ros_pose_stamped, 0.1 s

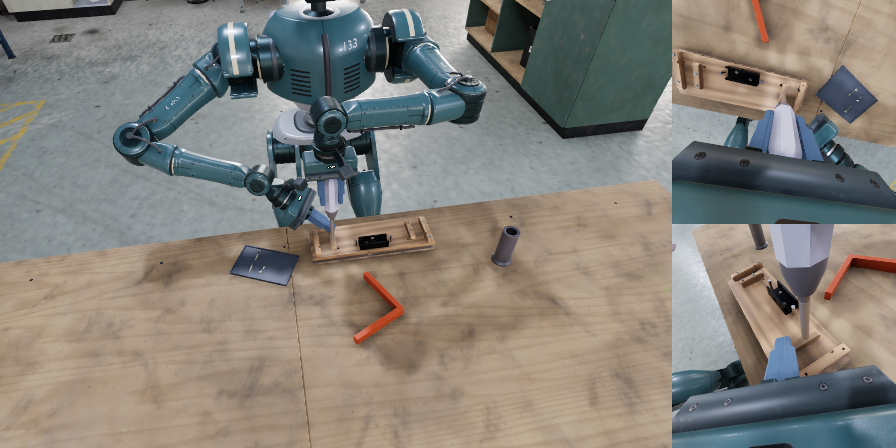R 377 -37 54, 32 75 -58, 92 -39 0, 0. L 413 -35 178, 1 0 -100, 0 -100 0, 29. Base. Camera 1138 -128 819, -70 10 -70, 16 99 -2
right_pose: {position: {x: 0.3774, y: -0.0371, z: 0.0535}, orientation: {x: -0.741, y: -0.491, z: -0.383, w: 0.251}}
right_gripper: {position: 0.0000}
left_pose: {position: {x: 0.4125, y: -0.0353, z: 0.1785}, orientation: {x: -1.000, y: 0.001, z: -0.003, w: 0.000}}
left_gripper: {position: 0.0292}
base: {forward: 0.0000, left: 0.0000, turn_left: 0.000}

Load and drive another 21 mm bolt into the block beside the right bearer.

right_pose: {position: {x: 0.3778, y: -0.0373, z: 0.0517}, orientation: {x: -0.742, y: -0.492, z: -0.381, w: 0.250}}
left_pose: {position: {x: 0.4126, y: -0.0353, z: 0.1740}, orientation: {x: -1.000, y: 0.001, z: -0.001, w: -0.001}}
left_gripper: {position: 0.0003}
base: {forward: 0.0000, left: -0.0001, turn_left: 0.000}
